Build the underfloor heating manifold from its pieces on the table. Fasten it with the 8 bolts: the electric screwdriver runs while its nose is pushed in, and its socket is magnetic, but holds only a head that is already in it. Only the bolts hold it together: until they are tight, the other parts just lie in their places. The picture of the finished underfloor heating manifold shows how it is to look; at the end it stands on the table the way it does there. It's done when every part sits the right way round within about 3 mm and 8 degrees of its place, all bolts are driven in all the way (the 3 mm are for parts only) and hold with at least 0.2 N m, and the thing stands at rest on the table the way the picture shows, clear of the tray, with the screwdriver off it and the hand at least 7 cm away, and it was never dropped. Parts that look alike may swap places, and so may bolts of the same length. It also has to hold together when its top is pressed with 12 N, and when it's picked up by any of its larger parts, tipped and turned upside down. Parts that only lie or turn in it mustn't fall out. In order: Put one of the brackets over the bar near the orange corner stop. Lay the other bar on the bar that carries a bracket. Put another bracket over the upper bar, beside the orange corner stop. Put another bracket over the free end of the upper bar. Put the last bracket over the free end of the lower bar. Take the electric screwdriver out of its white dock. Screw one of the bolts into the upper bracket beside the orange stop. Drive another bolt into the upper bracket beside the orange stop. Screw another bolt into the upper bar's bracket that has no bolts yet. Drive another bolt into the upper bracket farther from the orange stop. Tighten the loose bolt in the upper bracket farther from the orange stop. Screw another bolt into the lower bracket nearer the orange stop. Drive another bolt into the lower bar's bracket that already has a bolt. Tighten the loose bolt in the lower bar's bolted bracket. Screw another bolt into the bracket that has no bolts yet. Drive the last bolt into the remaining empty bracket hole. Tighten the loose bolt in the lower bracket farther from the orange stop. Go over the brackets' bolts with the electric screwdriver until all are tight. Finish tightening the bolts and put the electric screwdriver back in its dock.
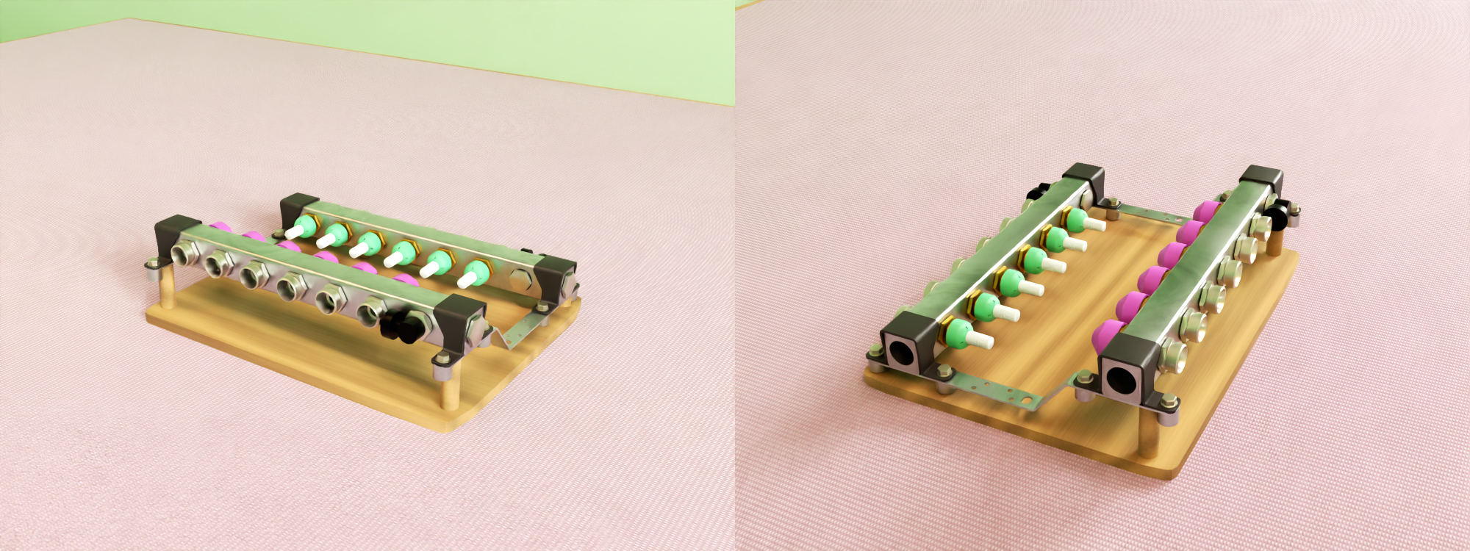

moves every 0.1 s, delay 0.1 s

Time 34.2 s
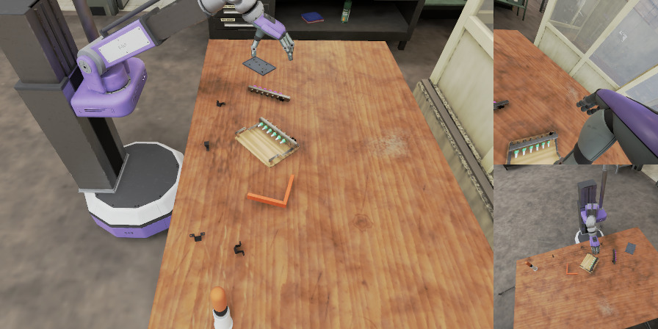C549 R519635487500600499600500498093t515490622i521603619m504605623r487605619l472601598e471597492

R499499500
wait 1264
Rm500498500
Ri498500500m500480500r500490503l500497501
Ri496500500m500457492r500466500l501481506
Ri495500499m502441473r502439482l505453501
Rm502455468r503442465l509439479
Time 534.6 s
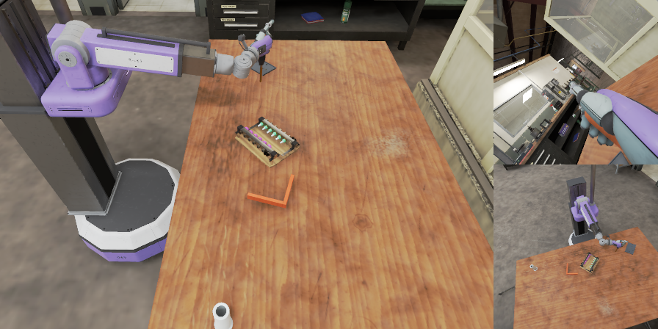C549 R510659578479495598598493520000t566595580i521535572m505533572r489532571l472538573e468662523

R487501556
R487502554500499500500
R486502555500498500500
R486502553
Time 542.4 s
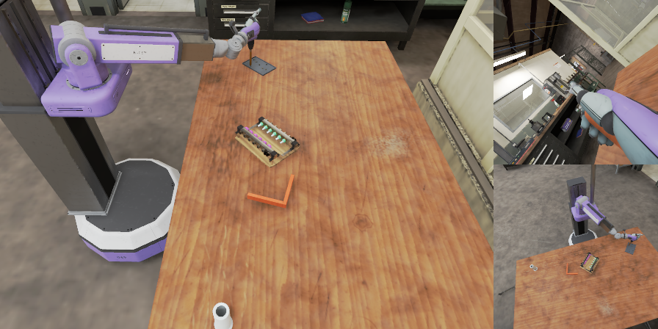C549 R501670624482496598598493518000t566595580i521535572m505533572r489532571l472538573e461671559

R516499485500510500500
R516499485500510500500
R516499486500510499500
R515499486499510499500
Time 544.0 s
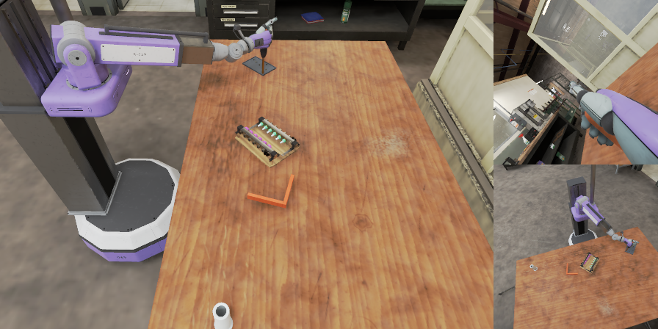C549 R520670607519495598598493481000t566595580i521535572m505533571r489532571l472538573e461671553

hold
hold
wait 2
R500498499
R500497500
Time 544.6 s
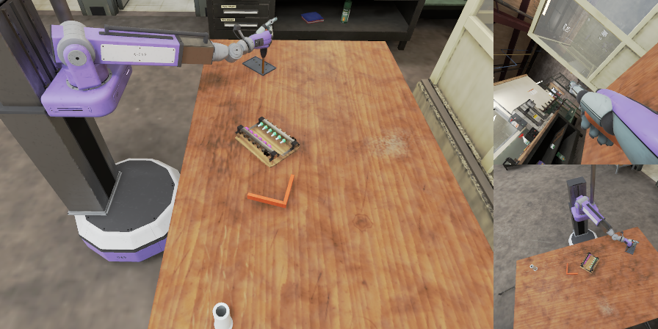C549 R520670607519495598598493481000t566595580i521535572m505533571r489532571l472538573e461671553

R499494500
R498491502498500500500
R499492507495499501500
R500497514492497502500
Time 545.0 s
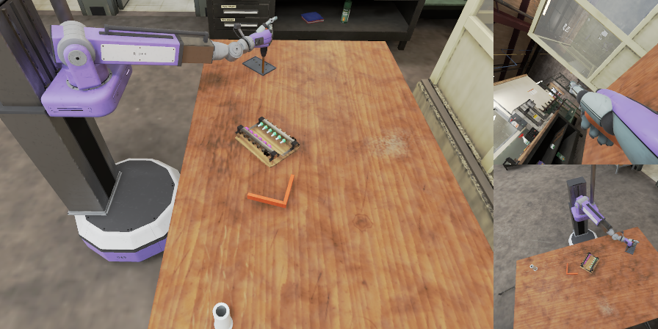C549 R520668609518498598598493482000t566595580i521535572m505533571r489532571l472538573e461669554

R501502522488496502500
R501505527484495503500
R501508529482495503500
R500510528482495504500
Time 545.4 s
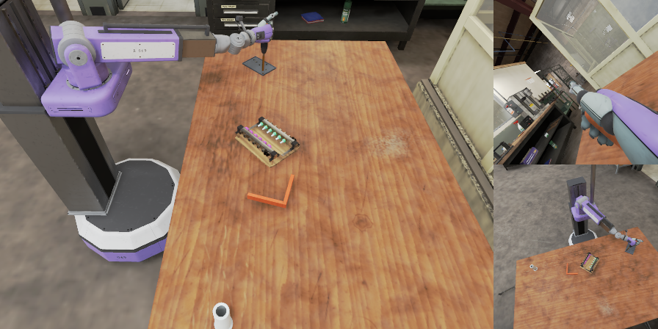C549 R520671618513514598599494488000t566595580i521535572m505533571r489532571l472538573e465663561

R500512527481494504500
R499514526481494503500
R499516524481495503500
R497518524481495503500
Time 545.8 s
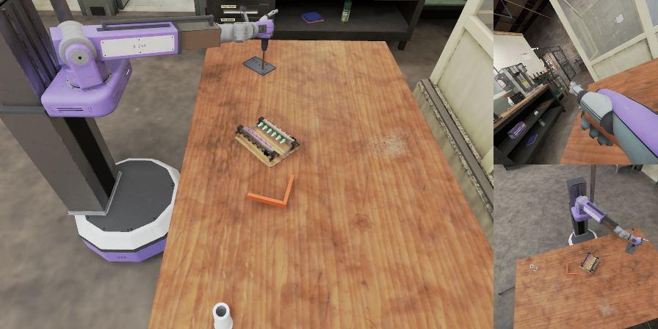C549 R520677629504538592600496497000t566595580i521535572m505533571r489532571l472538573e469658571

R497518522481495503500
R497520520481495504500
R496522518481495504500
R496523517481494503500
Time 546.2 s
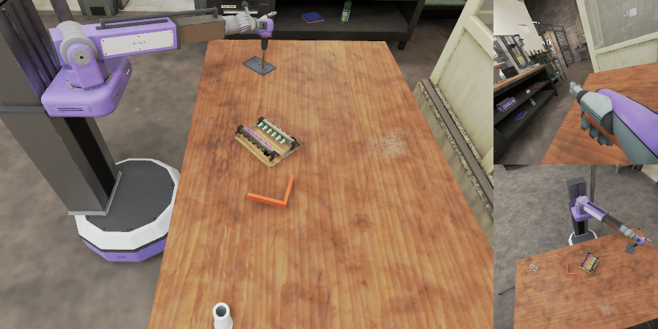C549 R519687638495560580600502504000t566595580i521535572m505533571r489532571l472538573e473656582

R495522516481494503500
R494521514482495503500
R493520512483495503500
R494519508485496502500
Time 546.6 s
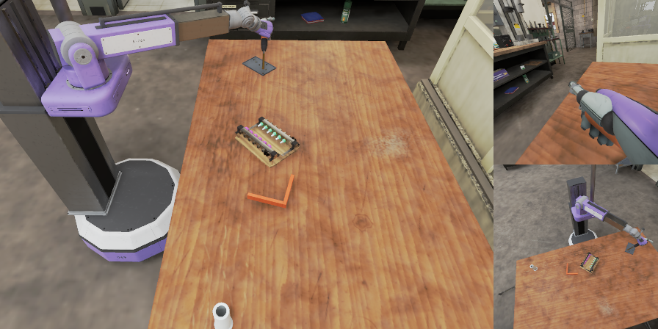C549 R517698644487577562599508511000t566595580i521535572m505533571r489532571l472538573e476656593

R496514505489497502500
R497508503494498501500
R498502500497499500500
R499499499
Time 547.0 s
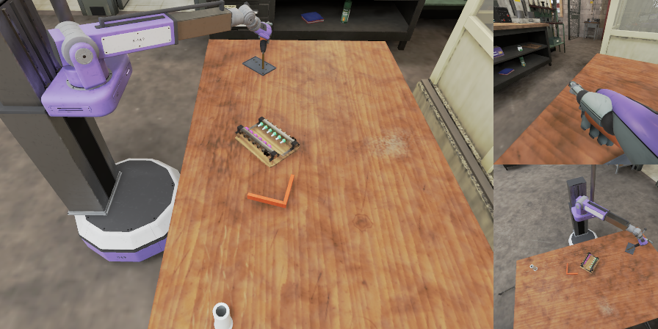C549 R515704646483584552598512513000t566595580i521535572m505533571r489532571l472538573e477657597

hold
hold
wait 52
R499501499
R499504499
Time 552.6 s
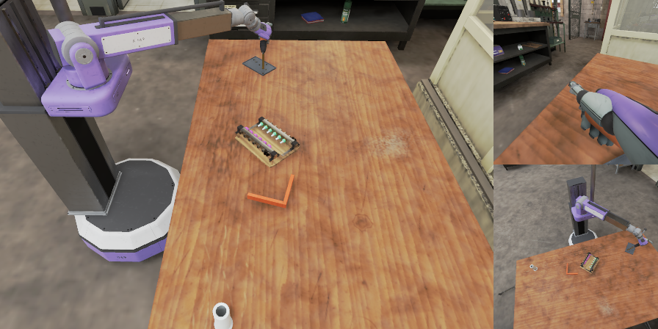C549 R515704646483584552598511513000t566595580i521535572m505533571r489532571l472538573e477658598

R499506499
R499506500
R499504500
hold
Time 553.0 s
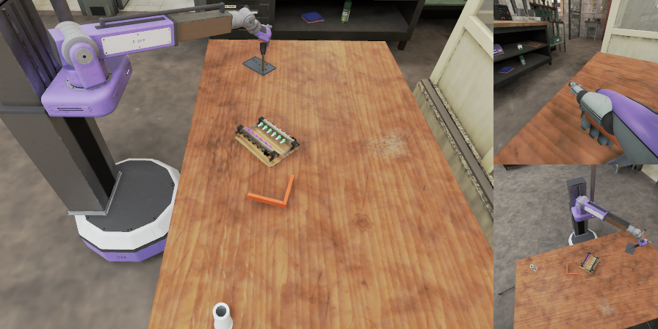C549 R515708647483584552598512513000t566595580i521535572m505533571r489532571l472538573e477661598

hold
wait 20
R500498498
R500499497
R499500496
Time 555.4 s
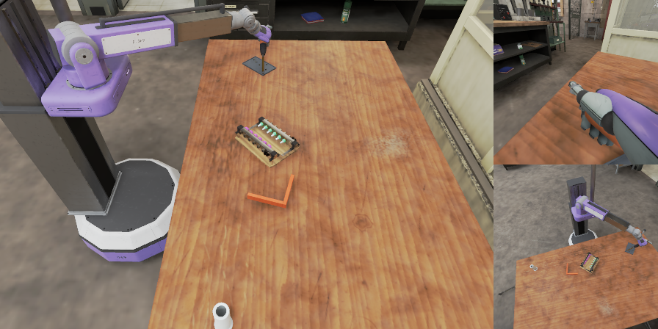C549 R516708646483584552598511513000t566595580i521535572m505533571r489532571l472538573e477661598

R498500496
R499500497
R500501498
R500501498
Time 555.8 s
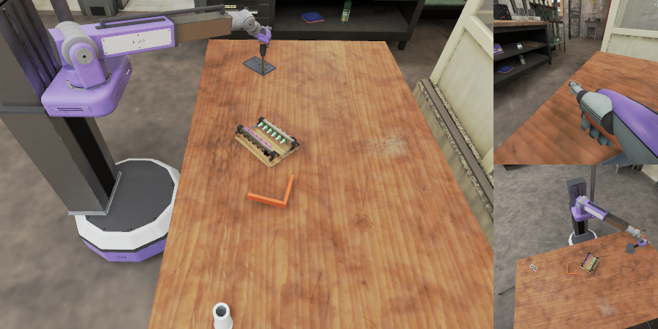C549 R516709645483584552598512513000t566595580i521535572m505533571r489532571l472538573e477662597

R499500498
R499500499
R499500499
Rl500499498
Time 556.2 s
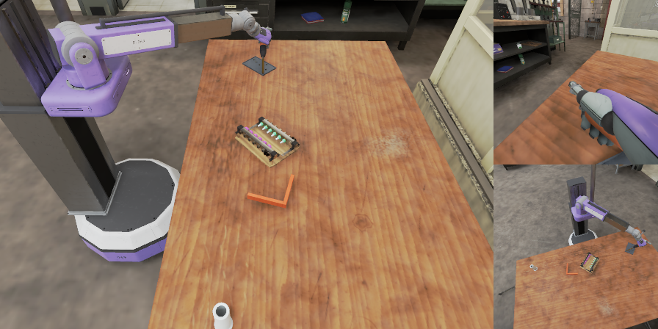C549 R515710645483584551598512513000t566595580i521535572m505532571r489532571l472538573e477662597

R498499498
R499499498
R499498497l500499498
R500497497
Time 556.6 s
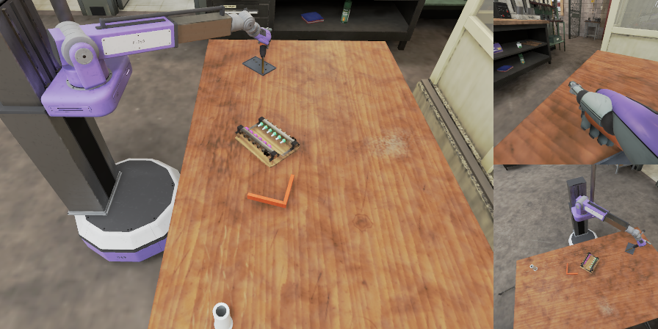C549 R515710645483584551598512513000t566595580i521535572m505532571r489532571l472538573e476663597

R499496497
Ri501500494l500499497
R499496498
hold
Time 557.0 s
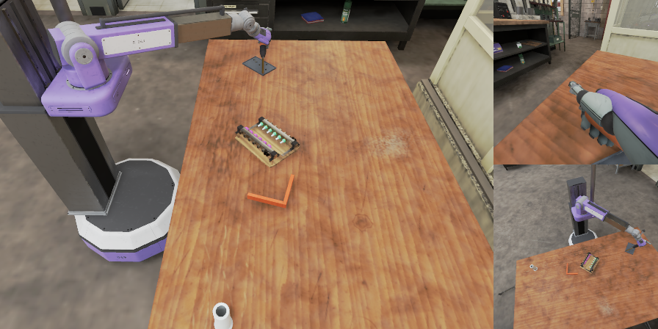C549 R515710644483584551598512513000t566595580i522534571m505532571r489532571l472538573e476662596

R499495500i500500494
R499494502
R500491502
R500491501
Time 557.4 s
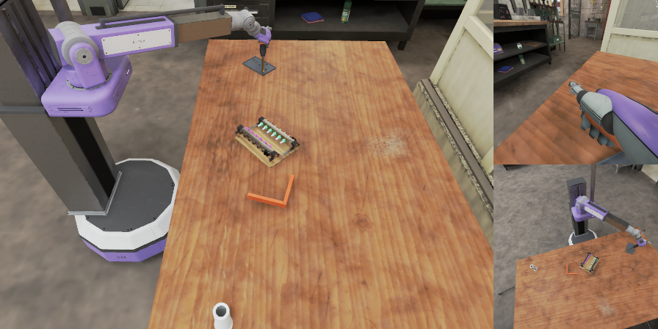C549 R515708645483584552598512513000t566595580i522534571m505532571r489532571l472538573e476661597

hold
hold
hold
R499497499
hold
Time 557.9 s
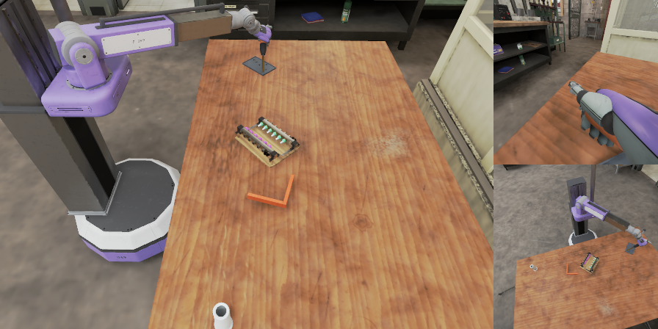C549 R515707645483584552598511513000t566595580i522534571m505532571r489532571l472538573e476660597

hold
hold
hold
hold
hold
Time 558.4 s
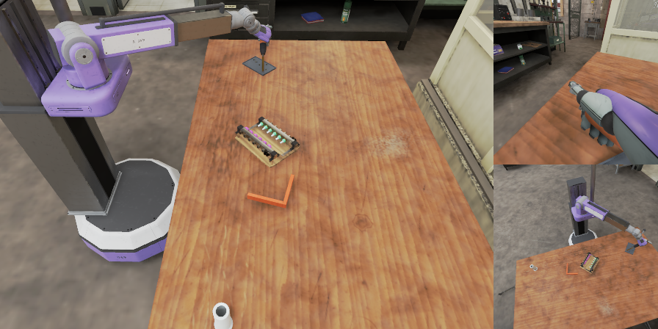C549 R515707645483584552598511513000t566595580i522534571m505532571r489532571l472538573e476660597

hold
hold
hold
hold
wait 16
